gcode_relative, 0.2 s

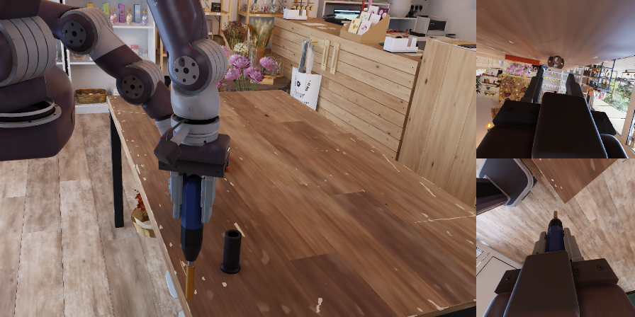R 300 -404 1071, 0 0 -100, 86 -50 0, 33. L 436 148 813, 9 87 -49, -99 11 0, 46. Base. Camera 121 -975 1426, 36 84 -40, 93 -37 7

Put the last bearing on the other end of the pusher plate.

T1 G91 G1 X0.0 Y0.0 Z0.0 A0.0 B0.0 C0.0 S22.5
T2 G91 G1 X0.2 Y0.8 Z-4.3
